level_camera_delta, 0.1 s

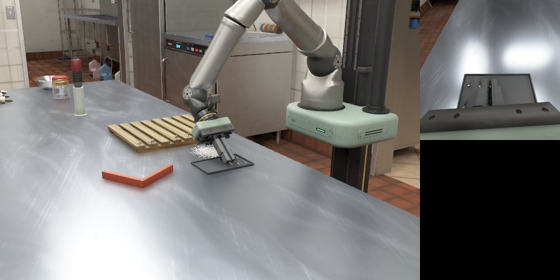R 50 433 1216, 44 64 -63, -82 0 -57, 6. Base. Camera 455, 0 30 95, 100 0 0

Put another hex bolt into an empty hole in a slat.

R494480508505501504494 B500500500
